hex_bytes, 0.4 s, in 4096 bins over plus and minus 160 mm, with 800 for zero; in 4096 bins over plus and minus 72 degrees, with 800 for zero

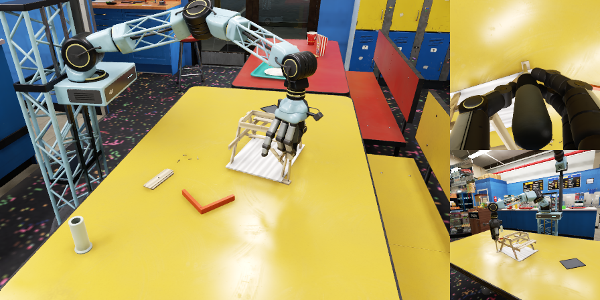R 218 578 1049, -2 100 -1, -73 -2 -68, 24, tips 0 -22 175, 30 18 177, 0 26 178, -30 95 176. Base. Camera 729, 0 49 87, 100 1 0

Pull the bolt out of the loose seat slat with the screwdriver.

800800800800800800F08800800800800800800800800800800800800800800800
